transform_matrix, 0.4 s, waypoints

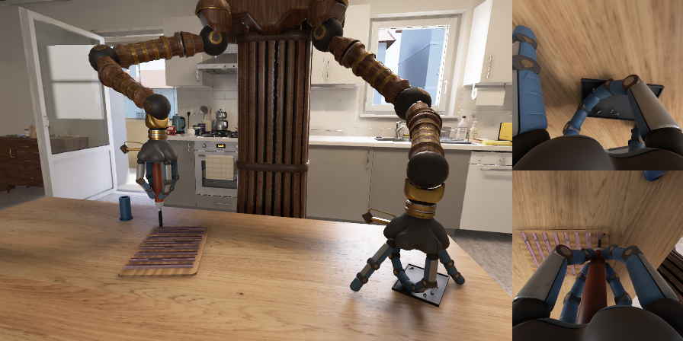R 525 -280 139, 6 -2 -100, -85 52 -6, 22, tips 0 -20 179, 21 1 178, -1 22 178, -21 1 178. L 680 458 5, 2 -5 -100, -93 -37 0, 0, tips 0 7 162, 131 0 169, 0 -8 162, -140 0 162. Base. Camera 1362 240 408, -96 -21 -20, -22 98 1
right matrix: -0.518 -0.854 0.057 0.525 -0.855 0.518 -0.016 -0.280 -0.016 -0.057 -0.998 0.139; gripper: 0.022; thumb: 0.000 -0.020 0.179; index: 0.021 0.001 0.178; middle: -0.001 0.022 0.178; ring: -0.021 0.001 0.178
left matrix: 0.365 -0.931 0.022 0.680 -0.930 -0.366 -0.045 0.458 0.050 -0.004 -0.999 0.005; gripper: 0.000; thumb: 0.000 0.007 0.162; index: 0.131 0.000 0.169; middle: 0.000 -0.008 0.162; ring: -0.140 0.000 0.162
base: 0.000 0.000 0.000

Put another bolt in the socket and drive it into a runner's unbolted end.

right matrix: -0.518 -0.853 0.055 0.527 -0.855 0.518 -0.017 -0.278 -0.014 -0.056 -0.998 0.137; gripper: 0.007; thumb: 0.000 0.010 0.158; index: -0.021 0.002 0.147; middle: 0.000 -0.018 0.149; ring: 0.018 0.000 0.150
left matrix: 0.363 -0.931 0.031 0.680 -0.929 -0.364 -0.072 0.455 0.078 -0.002 -0.997 0.003; thumb: 0.000 0.005 0.161; index: 0.132 0.000 0.168; middle: 0.000 -0.006 0.160; ring: -0.135 0.000 0.166
